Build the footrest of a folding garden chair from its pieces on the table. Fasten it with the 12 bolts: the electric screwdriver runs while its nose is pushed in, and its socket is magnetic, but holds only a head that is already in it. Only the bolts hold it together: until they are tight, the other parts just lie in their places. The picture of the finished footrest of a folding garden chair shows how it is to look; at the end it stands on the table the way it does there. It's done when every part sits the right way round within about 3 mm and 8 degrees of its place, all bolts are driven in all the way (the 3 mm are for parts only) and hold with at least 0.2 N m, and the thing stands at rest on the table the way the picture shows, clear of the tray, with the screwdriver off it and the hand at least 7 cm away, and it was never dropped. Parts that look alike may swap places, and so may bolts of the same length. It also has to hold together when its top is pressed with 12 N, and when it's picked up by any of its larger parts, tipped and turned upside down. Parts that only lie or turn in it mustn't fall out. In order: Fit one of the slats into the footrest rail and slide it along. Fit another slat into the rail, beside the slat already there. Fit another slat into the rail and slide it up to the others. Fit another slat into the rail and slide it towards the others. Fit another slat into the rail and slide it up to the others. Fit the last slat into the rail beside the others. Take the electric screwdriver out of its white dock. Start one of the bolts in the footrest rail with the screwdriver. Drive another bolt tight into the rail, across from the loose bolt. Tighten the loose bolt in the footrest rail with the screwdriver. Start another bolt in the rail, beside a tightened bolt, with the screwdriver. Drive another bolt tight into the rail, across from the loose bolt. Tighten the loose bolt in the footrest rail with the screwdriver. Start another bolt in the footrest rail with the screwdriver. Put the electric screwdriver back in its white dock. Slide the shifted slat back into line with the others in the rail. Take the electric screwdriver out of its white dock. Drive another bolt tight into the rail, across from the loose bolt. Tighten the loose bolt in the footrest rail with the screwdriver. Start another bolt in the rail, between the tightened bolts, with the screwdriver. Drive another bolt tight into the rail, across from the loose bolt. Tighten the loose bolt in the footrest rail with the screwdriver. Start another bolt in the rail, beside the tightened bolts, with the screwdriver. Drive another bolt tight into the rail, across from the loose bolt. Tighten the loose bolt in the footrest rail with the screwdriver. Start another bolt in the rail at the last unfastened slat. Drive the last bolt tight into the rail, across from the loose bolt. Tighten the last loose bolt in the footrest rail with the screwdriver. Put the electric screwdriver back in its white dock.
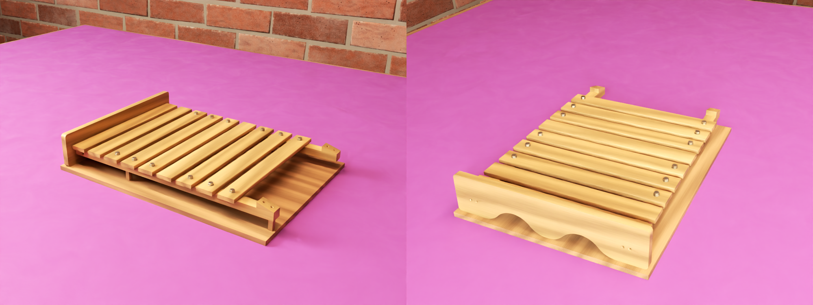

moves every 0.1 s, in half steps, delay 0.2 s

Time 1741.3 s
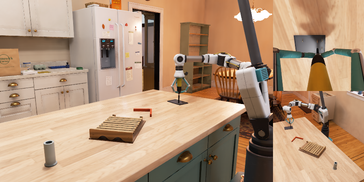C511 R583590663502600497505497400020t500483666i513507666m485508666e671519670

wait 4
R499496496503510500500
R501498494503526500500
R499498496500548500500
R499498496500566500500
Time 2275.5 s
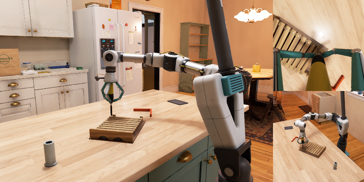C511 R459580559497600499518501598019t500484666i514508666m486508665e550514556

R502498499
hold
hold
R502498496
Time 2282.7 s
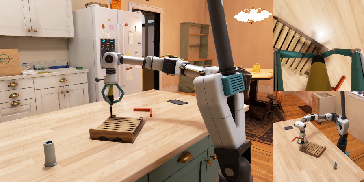C511 R459583559497600500520501598019t500484665i514508666m486508665e550520556

hold
hold
hold
hold
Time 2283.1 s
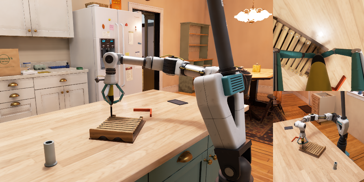C511 R459583559497600500521501598019t500484665i514508666m486508665e550520557

R500506497500502500500
hold
hold
hold
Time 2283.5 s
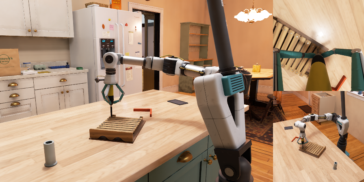C511 R459583559497600500522501598019t500484665i514508666m486508665e550520557

R500504497500502500500
R500506497
R499496498500500500500i477492485m524480478
hold
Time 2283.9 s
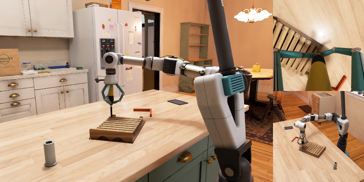C511 R459583559498600499522501598019t500484666i516506666m488509665e550520556

Rm524480478
Ri477491485
hold
hold
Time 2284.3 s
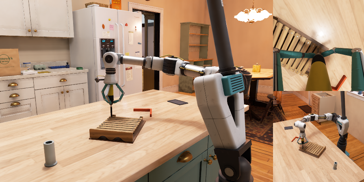C511 R459583559498600499521501598019t500484666i516506666m488508665e549520556

hold
R500498497
Ri477492485
Rm524480478
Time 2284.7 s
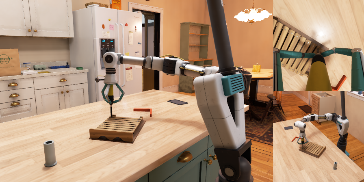C511 R459582559498600499521501598019t500484666i516506666m488508665e549520556

hold
Rm523480479
Ri476492485
Rm524479478
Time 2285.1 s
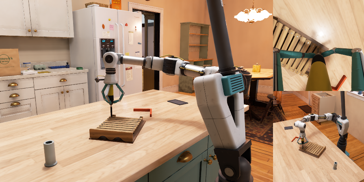C511 R459582559498600499521501598019t500484666i516507666m487508665e550520556

hold
R500496497
Rm523480479
hold
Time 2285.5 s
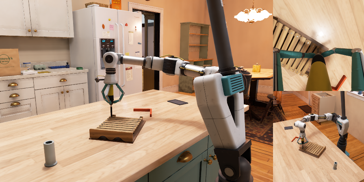C511 R459582559498600499521501598019t500484666i515507666m487508665e550520557

Rm524480478
hold
hold
Rm523480479
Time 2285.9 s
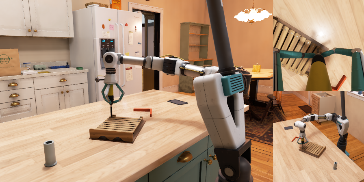C511 R459582559498600499521501598019t500484666i515507666m487508665e550520557

hold
Rm524479478
hold
Rm523479479
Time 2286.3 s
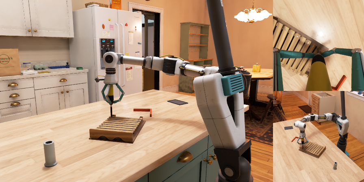C511 R459582559498600499521501598019t500484666i515507666m487508666e550520557

hold
hold
R500496497m524479478
Ri476492484
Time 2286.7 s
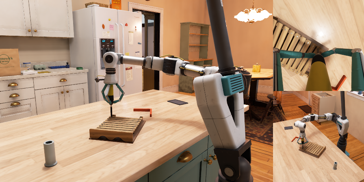C511 R459582559498600499521501598019t500484666i515507666m487508666e550520557

R500498497
R500500497m523480479
R500504497
R500506497500502500500
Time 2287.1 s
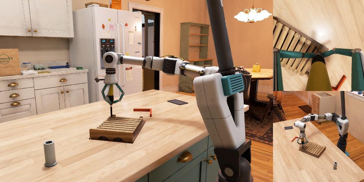C511 R459582559498600499521501598019t500484666i515508666m487508666e550520557

R500508497
hold
hold
R500504497500502500500
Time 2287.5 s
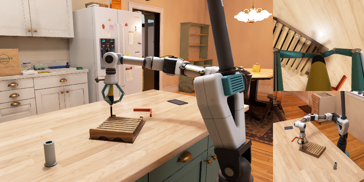C511 R459583559498600499522501598019t500484666i515508666m487508665e550520557

Rm523479478
R500496497500500500500
Rm524480479
hold
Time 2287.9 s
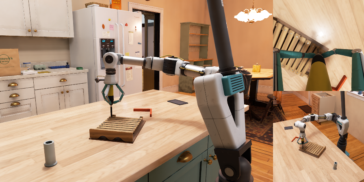C511 R459583559498600499522501597019t500484666i514509666m487507666e550520556

hold
hold
Rm524480478
Ri477490484
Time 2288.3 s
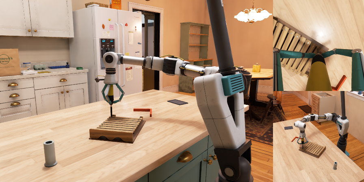C511 R459582559498600499522501598019t500484666i514509666m487507666e550520556

R500496497
hold
hold
Rm524480479
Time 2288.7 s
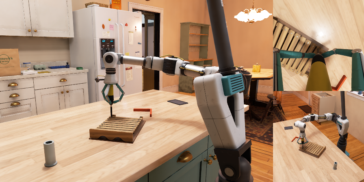C511 R459582559498600499522501598019t500484666i514509666m487507666e550520556

Ri477489484
hold
hold
hold
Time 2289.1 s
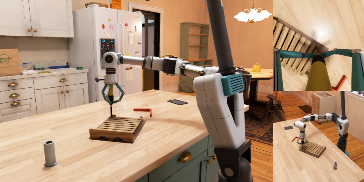C511 R459582559498600499522501598019t500484666i514509666m487507666e550520557

hold
R503496500497500500500m524481478
R502498506489500502500
R503498513481500503500
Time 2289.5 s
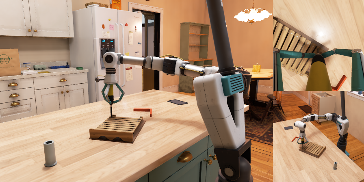C511 R459582559498600499522502598019t500484666i514509666m487507666e550520557

R504498517476500505500
R506498519476500505500
R504500520474500507500
R506500519474500507500m524481479
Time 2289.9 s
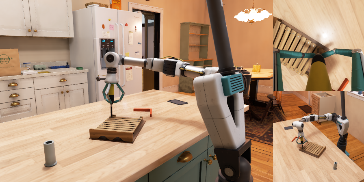C511 R459583560496599488521512597019t500484666i514509666m487507666e550522557

R506502519476500505500i478489484
R504502517476500505500
R504502517476500505500m524482479
R504502517476502505500
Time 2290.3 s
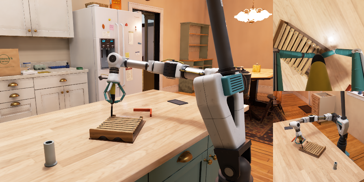C511 R460583563493596472520529593019t500483666i514508666m487507666e551527558

R504504517476502505500i478488484
R505502514478502506500
R504496507486500505500
R503490500
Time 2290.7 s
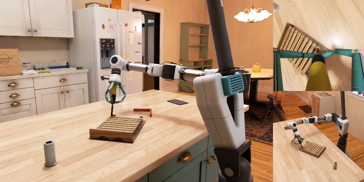C511 R460584565490591459520542588019t500483666i514508666m486507666e549529557

R507482499
R513478499502500499500
R517476504
R517480504
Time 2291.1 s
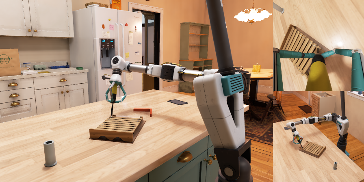C511 R461582567489588454519547586019t500484666i514508666m487507666e547529555

R514484501
hold
Rm524483479
hold
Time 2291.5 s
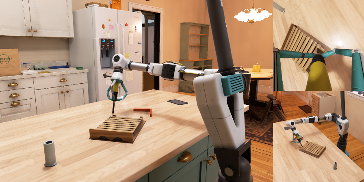C511 R463580568489589455520547586019t500484666i514508666m487507666e549528557

Ri478487484
hold
hold
hold
hold
hold
hold
Ri478487483
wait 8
Ri478486483
R506492492504502499500
R518478484509508495500
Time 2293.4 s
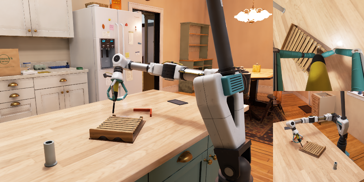C511 R463580568489588455520547586019t500484666i514508666m487507666e549528557

R536466474515516490500
R558456463521524487500
R576458450524528485500
R593464445527530485500
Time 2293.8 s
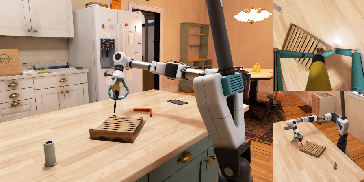C511 R466577566490591460526541587019t500484666i514508666m487507666e554528561

R604472443527532485500
R612480442527532485500m524484480
R610490441527532485500
R603502439528534486500
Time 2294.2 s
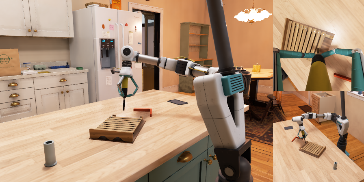C511 R484572557493597479547522586019t500484666i514508666m487507666e576523573

R593516440528534489500
R573522450525530492500
R551522461520524493500
R527514476
